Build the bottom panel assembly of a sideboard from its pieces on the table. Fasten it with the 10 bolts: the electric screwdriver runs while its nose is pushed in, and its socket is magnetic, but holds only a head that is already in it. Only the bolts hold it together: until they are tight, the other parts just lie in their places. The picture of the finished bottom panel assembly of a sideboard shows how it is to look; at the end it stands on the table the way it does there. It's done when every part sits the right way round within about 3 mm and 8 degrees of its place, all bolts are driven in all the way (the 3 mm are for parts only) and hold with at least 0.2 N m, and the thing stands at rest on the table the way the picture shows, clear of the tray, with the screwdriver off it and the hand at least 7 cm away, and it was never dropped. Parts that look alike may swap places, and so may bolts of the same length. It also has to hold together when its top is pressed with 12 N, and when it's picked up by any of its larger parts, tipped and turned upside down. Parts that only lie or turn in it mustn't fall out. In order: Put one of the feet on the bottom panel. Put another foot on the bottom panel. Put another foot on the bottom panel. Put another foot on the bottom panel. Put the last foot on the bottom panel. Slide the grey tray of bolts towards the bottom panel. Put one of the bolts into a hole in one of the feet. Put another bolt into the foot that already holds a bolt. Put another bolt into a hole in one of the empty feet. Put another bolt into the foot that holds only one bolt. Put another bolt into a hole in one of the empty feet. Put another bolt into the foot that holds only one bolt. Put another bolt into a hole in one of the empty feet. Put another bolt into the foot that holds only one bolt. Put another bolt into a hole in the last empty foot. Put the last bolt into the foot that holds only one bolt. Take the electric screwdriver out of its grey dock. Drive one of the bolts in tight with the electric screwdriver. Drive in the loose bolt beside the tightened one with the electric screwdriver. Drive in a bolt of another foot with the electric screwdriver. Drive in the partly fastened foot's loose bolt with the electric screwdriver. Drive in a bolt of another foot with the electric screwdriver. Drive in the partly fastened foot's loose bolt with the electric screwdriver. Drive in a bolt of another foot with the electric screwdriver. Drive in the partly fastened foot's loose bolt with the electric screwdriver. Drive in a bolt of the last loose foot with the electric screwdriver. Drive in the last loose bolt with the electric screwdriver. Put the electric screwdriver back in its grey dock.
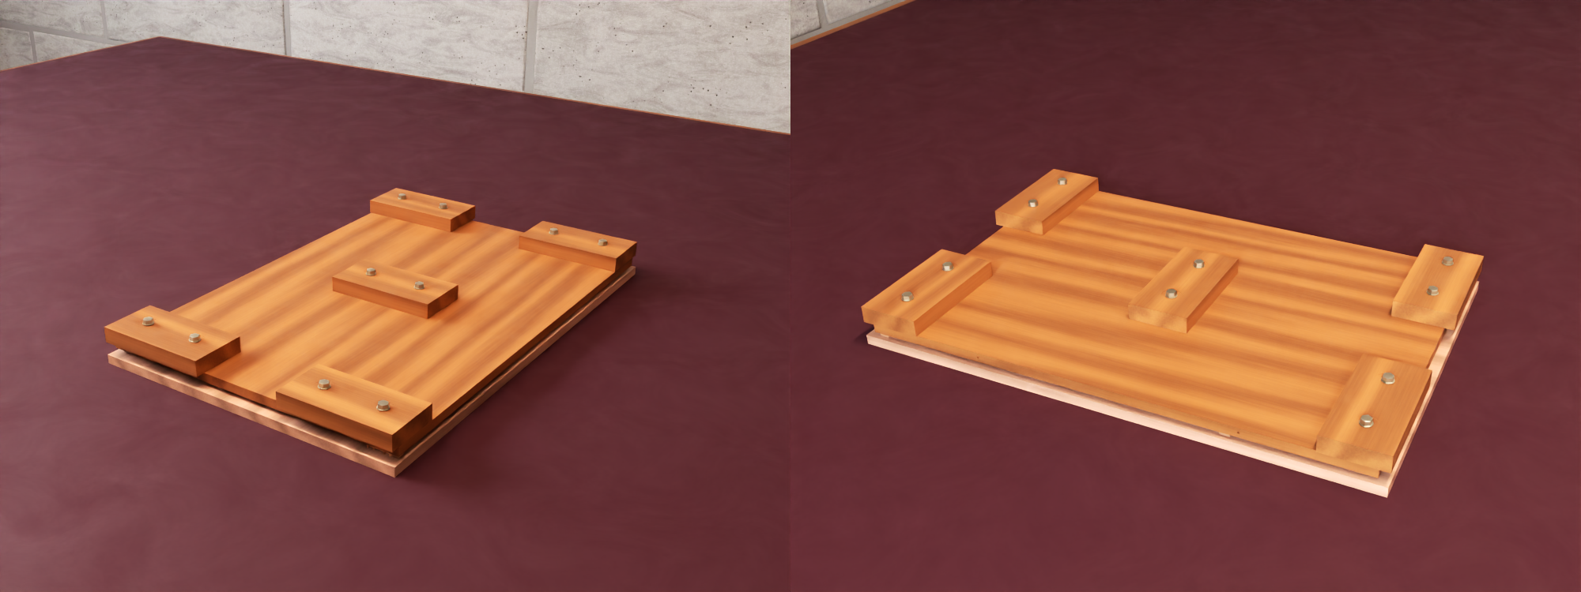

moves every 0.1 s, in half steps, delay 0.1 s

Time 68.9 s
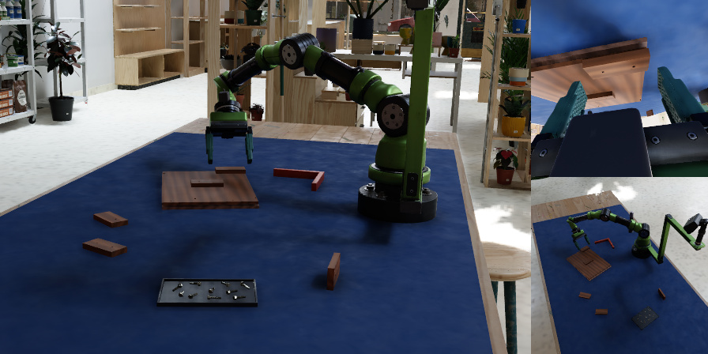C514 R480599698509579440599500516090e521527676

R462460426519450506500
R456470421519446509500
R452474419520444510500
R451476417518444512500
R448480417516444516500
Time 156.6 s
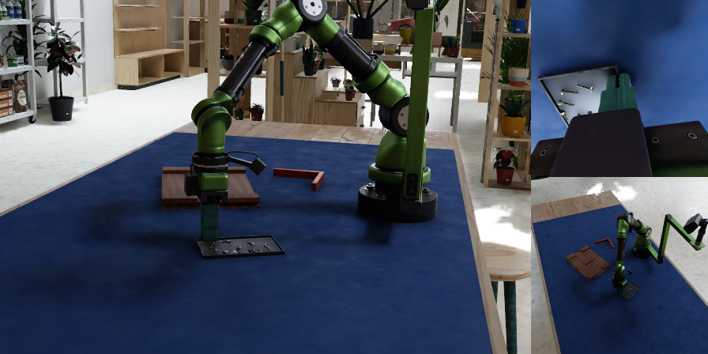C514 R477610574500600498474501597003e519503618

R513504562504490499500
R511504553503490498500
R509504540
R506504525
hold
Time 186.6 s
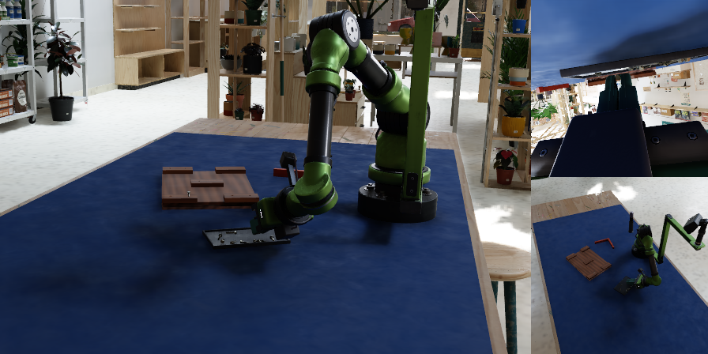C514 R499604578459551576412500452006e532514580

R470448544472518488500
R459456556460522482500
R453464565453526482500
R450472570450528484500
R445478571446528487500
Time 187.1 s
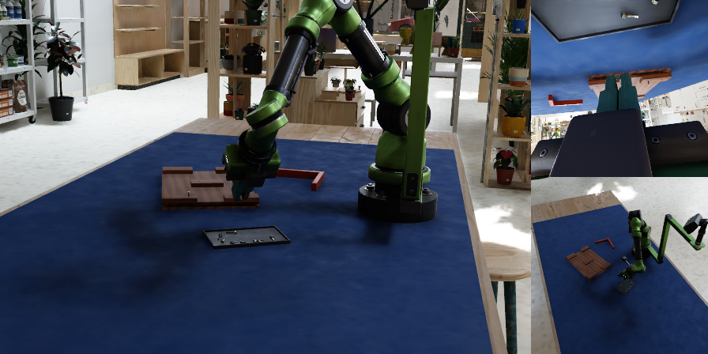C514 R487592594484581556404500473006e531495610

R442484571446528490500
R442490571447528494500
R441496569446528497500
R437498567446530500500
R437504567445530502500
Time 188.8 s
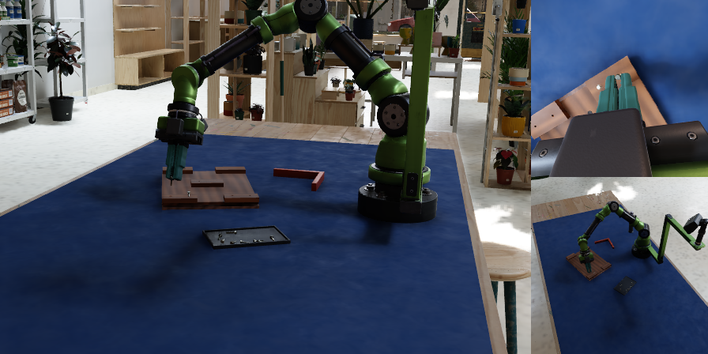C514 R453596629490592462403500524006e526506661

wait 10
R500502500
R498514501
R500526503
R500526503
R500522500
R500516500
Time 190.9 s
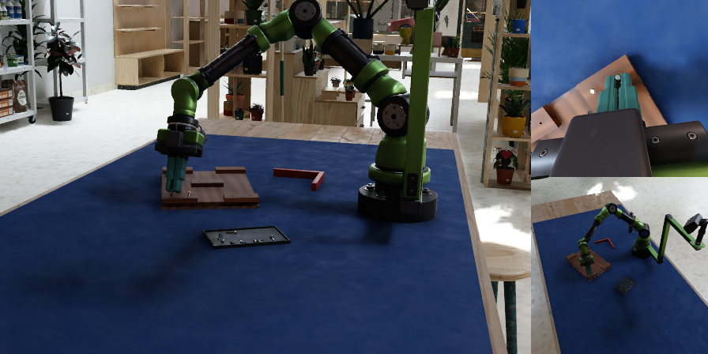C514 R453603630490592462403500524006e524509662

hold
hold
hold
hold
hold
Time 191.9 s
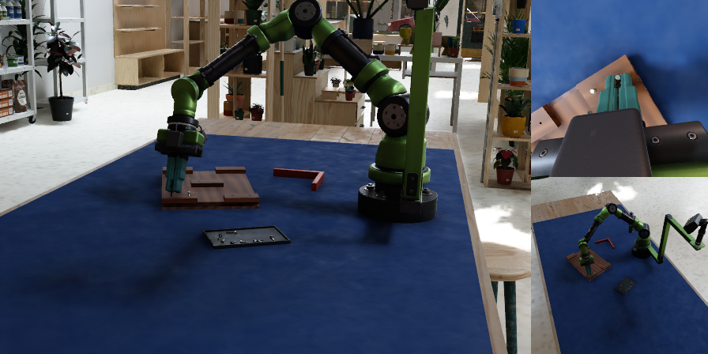C514 R453603630490592462403500524006e524509662

hold
R500500500500502500514
R500500500500502500512
R500500500500500500500
hold
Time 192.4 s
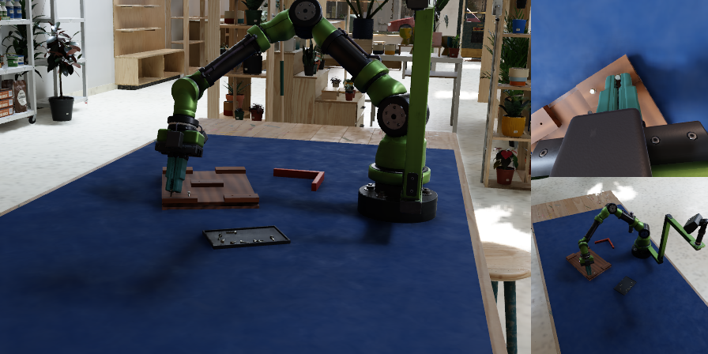C514 R453603630490592462403500525006e524509662

hold
hold
hold
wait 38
R500498500
R500486500
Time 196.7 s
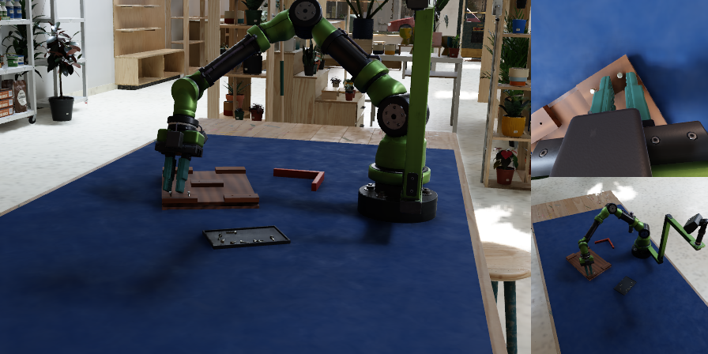C514 R453603630490592462403500525018e524509662

R502468499502502499494
R510460493508516497500
R520462486517534493500
R529470482523546488500
R532478480524552485500
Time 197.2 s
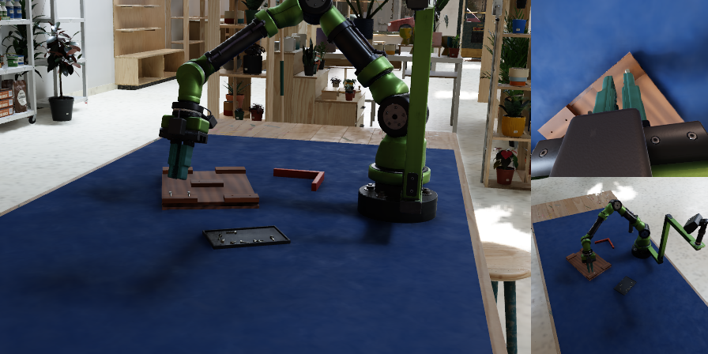C514 R457594627488596476411500546012e530498651

R534486478523552484500
R535490477523552481500
R540490476521554478500
R540490476517554476500
R539492475514552475500
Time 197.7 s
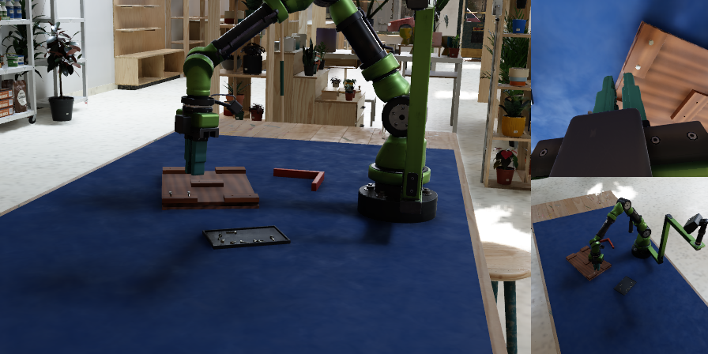C514 R467590621500600500445500584012e532492634

R537492473513552473500
R537496473509552471500
R539500472506552471500
R541500468503552470500
R542500465501552470500
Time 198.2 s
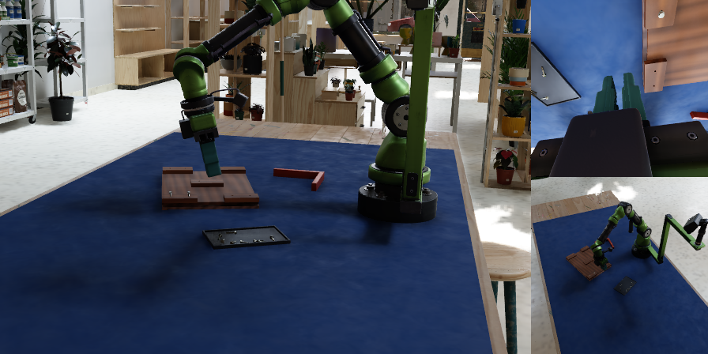C514 R478589613528596502493500600012e528495628

R540502464496552471500
R540504464495552472500
R540506464492552471500
R539508462489552474500
R536512462487552475500
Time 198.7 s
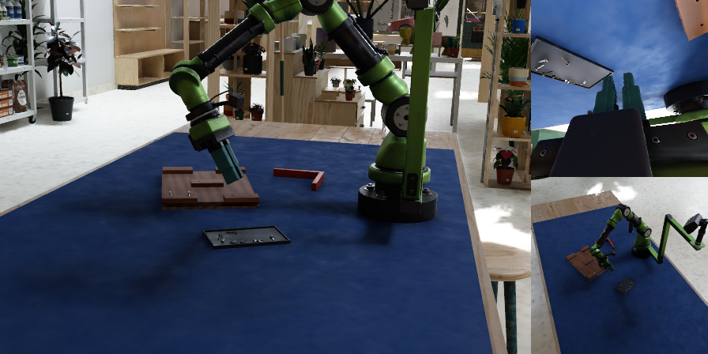C514 R490590603548585477543500590012e525498629

R534512461483552476500
R531514461481552477500
R531514461480552480500
R529516462478552484500
R526516464475552486500
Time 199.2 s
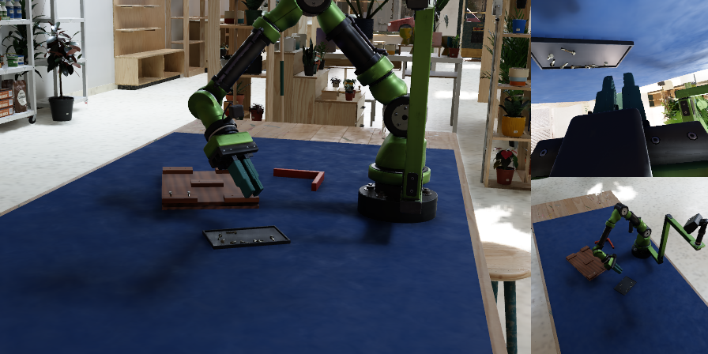C514 R499595593543567439581500558012e525498634

R523518464473550487500
R522518465476548490500
R514524475484534494500
R505530489490518497500
R502522496
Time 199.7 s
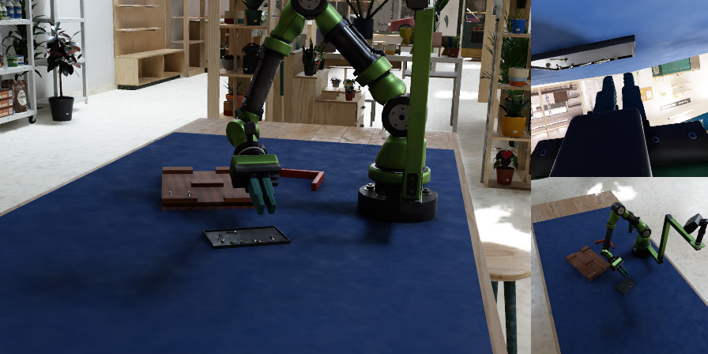C514 R504600586523551417596500527012e524500640

R502508499
hold
hold
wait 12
R499500496
R503504483
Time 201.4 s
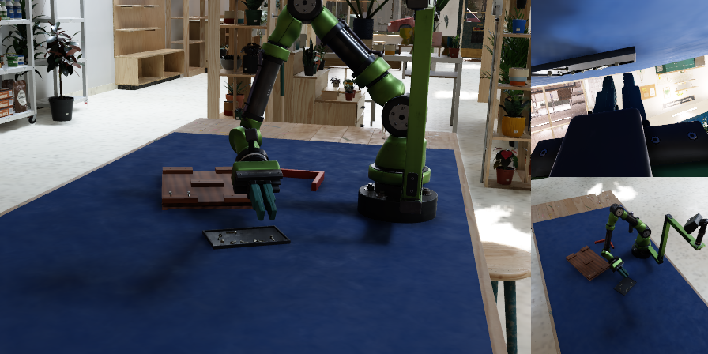C514 R504602585522550416597500525012e521502641

R507506468500498500500
R508508453
R507512448500498500500
R506516461500498500500
R504516478
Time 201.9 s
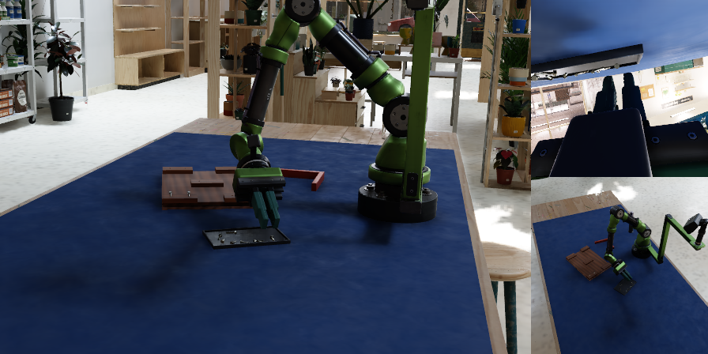C514 R506605575523550417596500527012e518504636

R503514490
R500510497500500500488
hold
hold
hold
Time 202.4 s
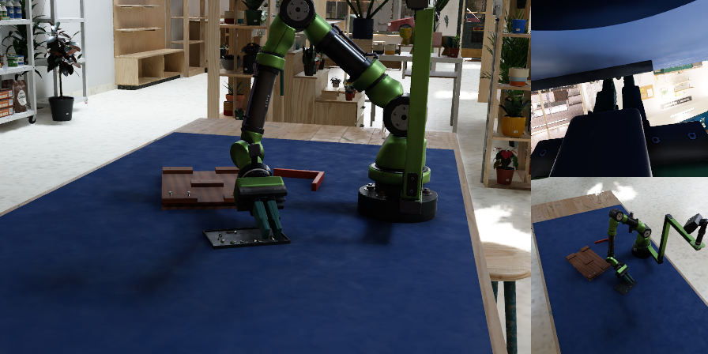C514 R506607573524550417596500527012e517506635

hold
hold
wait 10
R500494500
R500476500
R497460512506498501500
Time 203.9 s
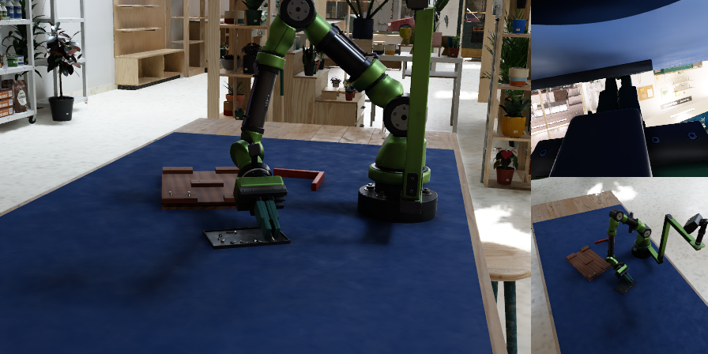C514 R506606573523550417596500527006e518504635

R488452538516498506500
R479452564527496507500
R474460585539496509500
R473470596543494511500
R471476600544494513500
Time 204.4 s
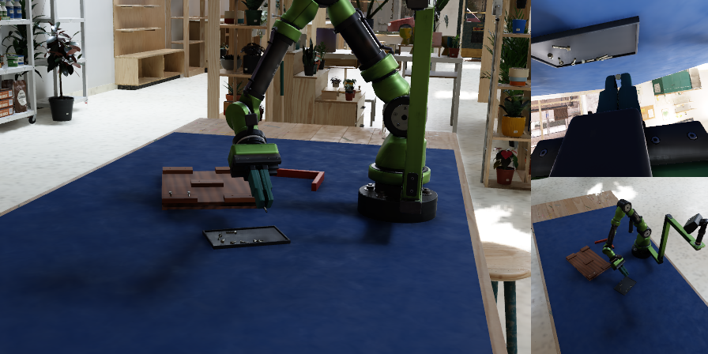C514 R502595586522567429596501530006e533492633

R467480602547494513500
R464482607548494515500
R463486610548494515500
R464492607548494515500
R465498606549494517500
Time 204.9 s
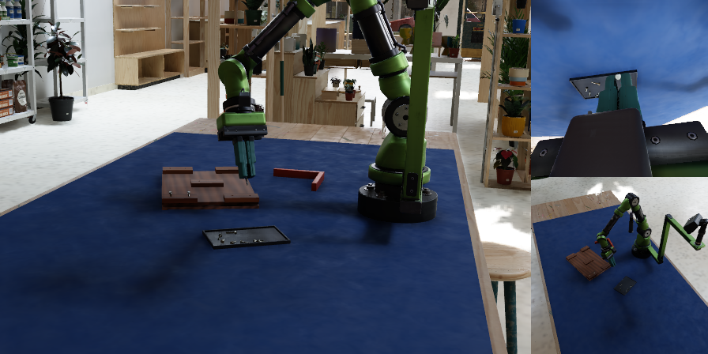C514 R491589617511594469594500535006e545485630

R462504608547494518500
R460508610547494518500
R460510610547494518500
R461510607547494518500
R462514606546494519500
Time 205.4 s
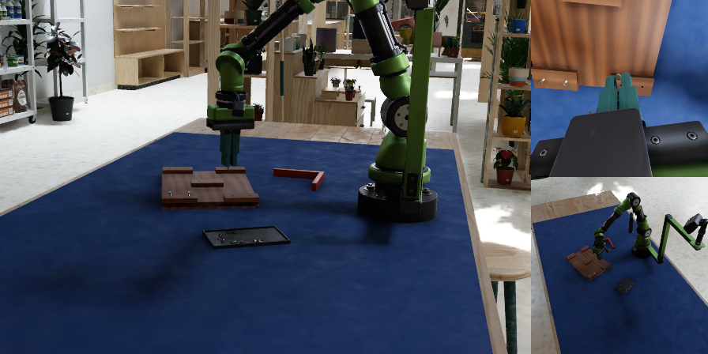C514 R480590647494599513592500540006e543486628

R468520589537496518500
R481526553523496511500
R492528520511498505500
R497518507
hold
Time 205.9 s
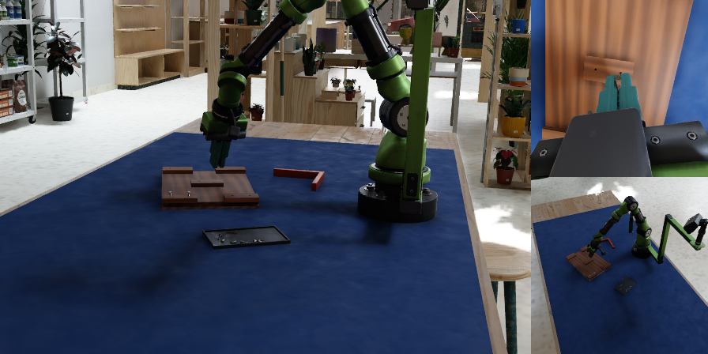C514 R474595663483592535590500543006e538489626

hold
hold
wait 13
R502506499
R502518496
R502524496
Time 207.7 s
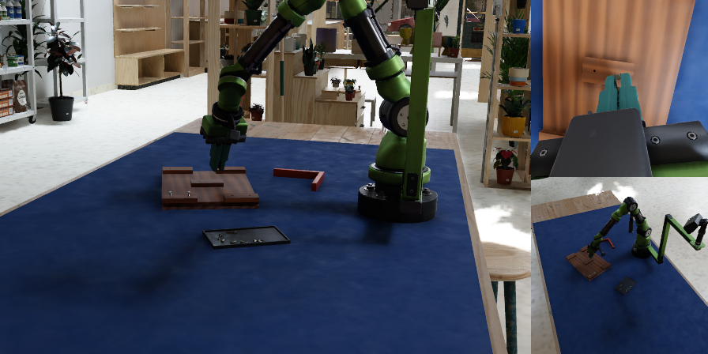C514 R474598663483592535590500543006e536490625

R502522499
R500518500
R500514500
R500510500
hold
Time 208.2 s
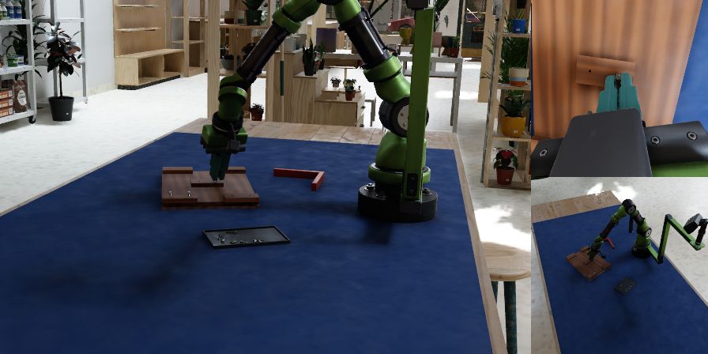C514 R474602662483592535590500543006e533492625

hold
hold
hold
R500500500502500499514
R500500500502500499512
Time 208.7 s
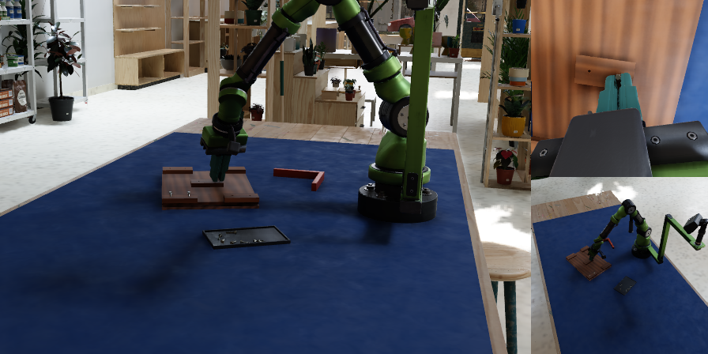C514 R474603662483592535590500543006e533492625

R500500500500500500500
hold
hold
hold
hold
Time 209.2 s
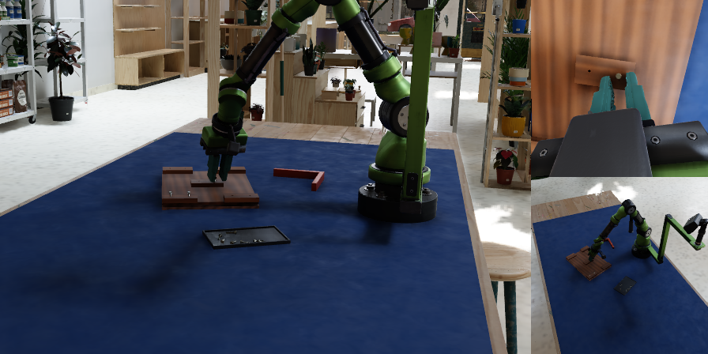C514 R474603662483592535590500543018e533492624

hold
hold
hold
hold
Re500500493
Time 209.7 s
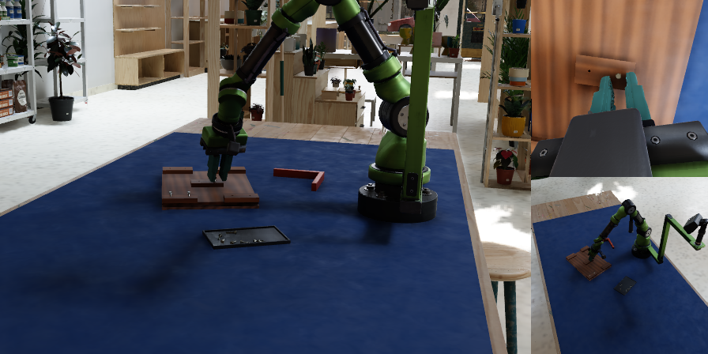C514 R474603662483592535590500543018e533492624

hold
hold
hold
hold
hold
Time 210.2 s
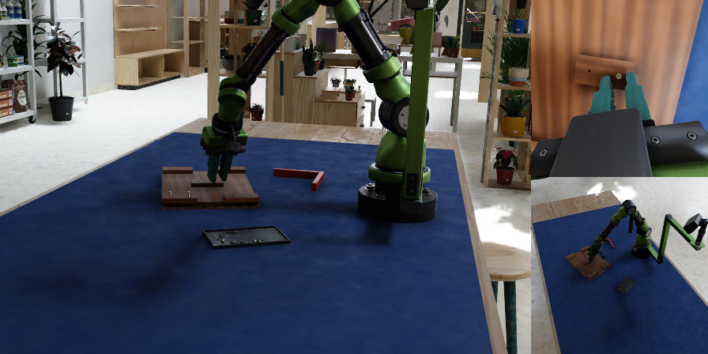C514 R474603662483592535590500543018e533492623

hold
hold
hold
hold
hold
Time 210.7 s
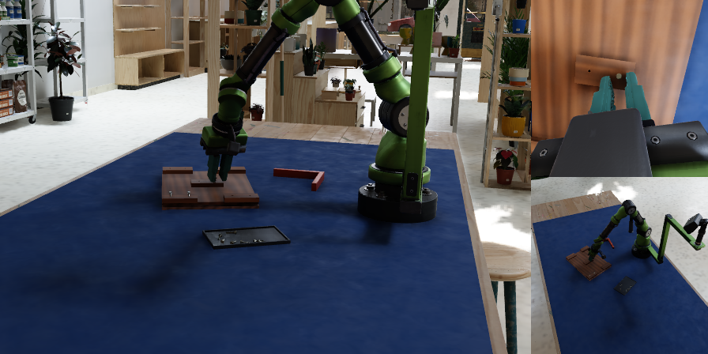C514 R474603662483592535590500543018e533492623

hold
hold
hold
hold
hold
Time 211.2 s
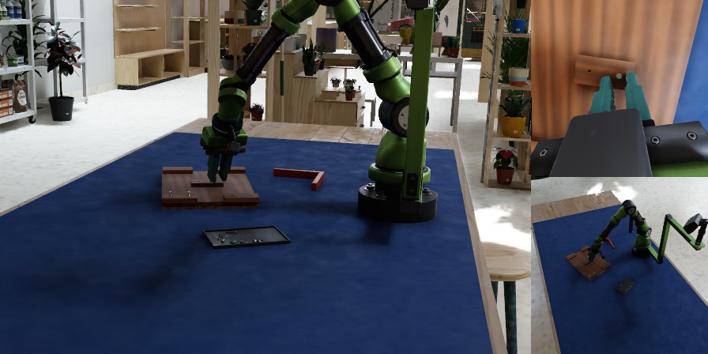C514 R474603662483592535590500543018e533492623

hold
hold
hold
hold
hold
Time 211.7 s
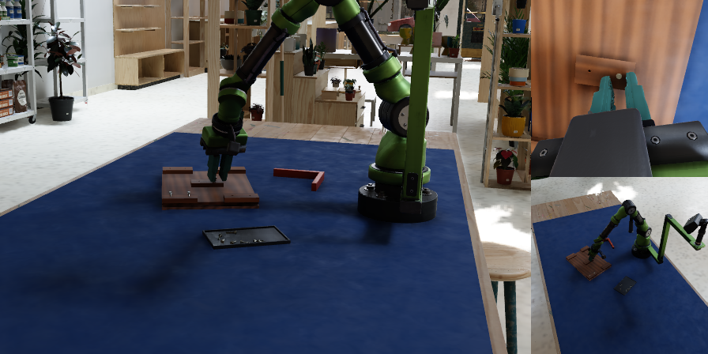C514 R474603662483592535590500543018e533492623

hold
hold
hold
hold
hold
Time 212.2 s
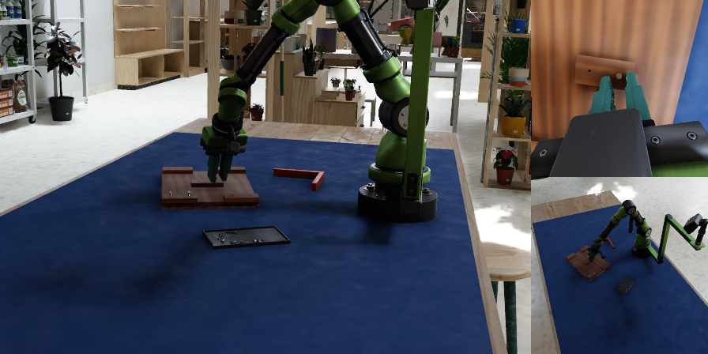C514 R474603662483592535590500543018e533492623

hold
hold
hold
hold
hold
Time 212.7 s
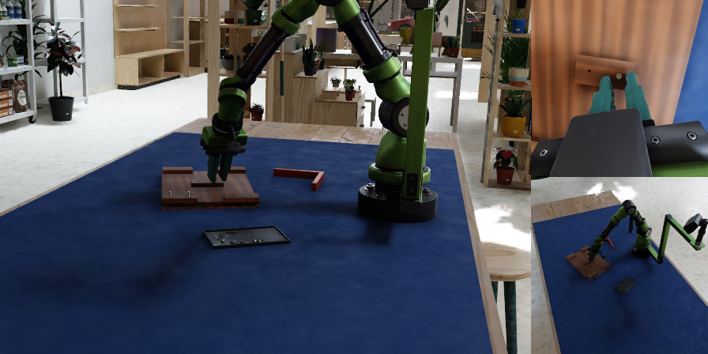C514 R474603662483592535590500543018e533492623

hold
hold
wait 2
R500498500
R502484499
R501468494497502500493
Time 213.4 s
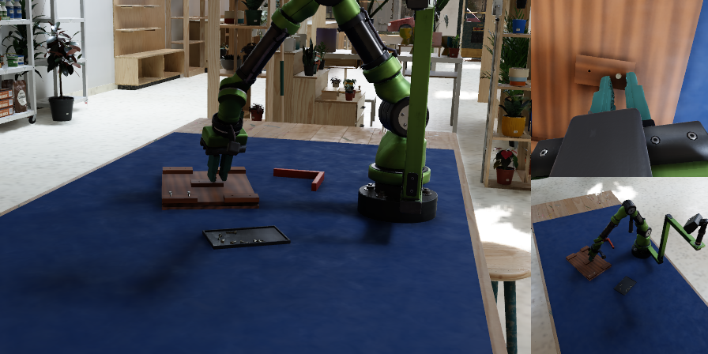C514 R474602662483592535590500543018e533492623

R505462469483508493500
R509462437466514487500
R510470414457518484500
R511480401448520483500
R512490396445522485500
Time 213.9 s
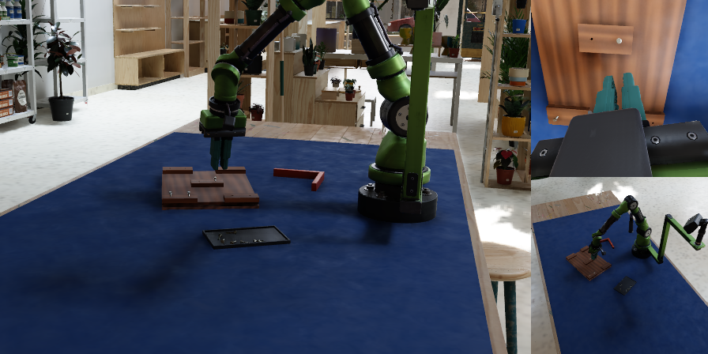C514 R477593648496599511595500532011e539488629

R510494394445522488500
R510498394446522490500
R510502397444522491500
R508506401444522494500
R505508403443524496500
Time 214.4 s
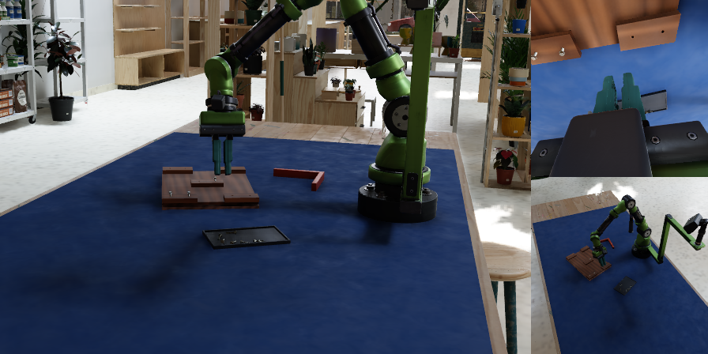C514 R480592619504592460599500511011e537490634

R506514402443524499500
R508520401445522502500
R507524407447522506500
R506526415450522506500
R505532442466514504500
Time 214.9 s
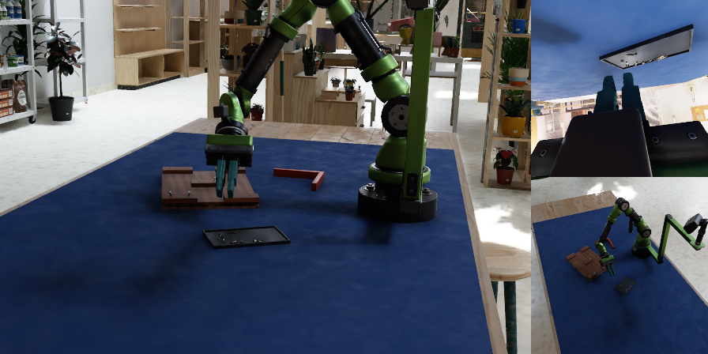C514 R482596593491559420599501490011e527497642

R503534473484506502500
R503524490
R502510499
hold
hold
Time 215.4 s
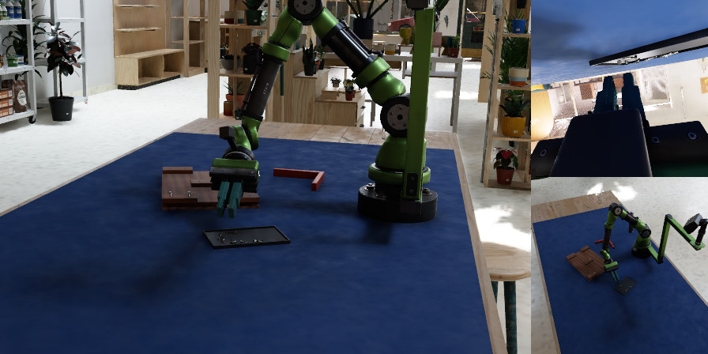C514 R483602587487550414599500485011e522502645

hold
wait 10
R499502491
R495504476
R493508459500498500500
R492510447
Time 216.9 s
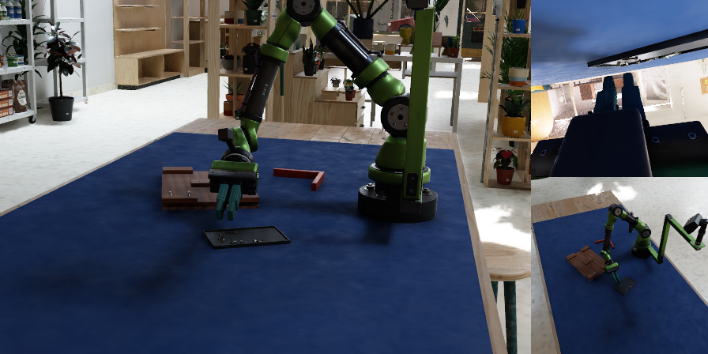C514 R483603583487550414599500485011e521503644

R492514451500498500500
R493516466500498500500
R497514482
R500512493500500500489
R499508498
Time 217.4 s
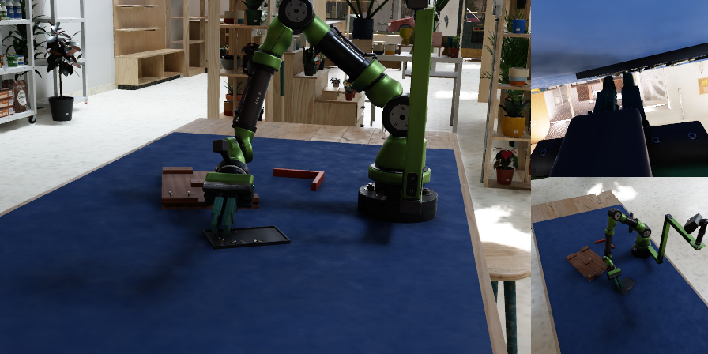C514 R481607574489550414599500487011e516507640

R500504500
hold
hold
hold
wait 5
Re500498490
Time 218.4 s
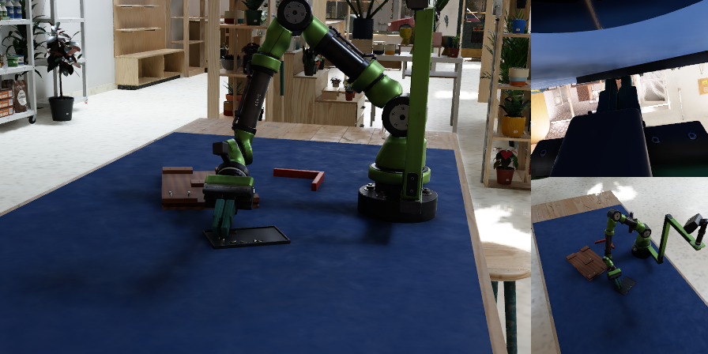C514 R481607574489550414599500487006e516508640

hold
hold
hold
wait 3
R501486502
R500466503503500500500
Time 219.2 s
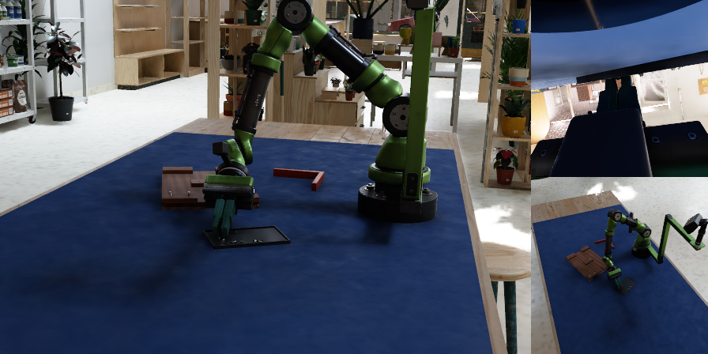C514 R481606574489550414599500487006e516507638

R494454526513496498500
R492450557527492496500
R489454581539490496500
R488464597548488495500
R485474606553488494500
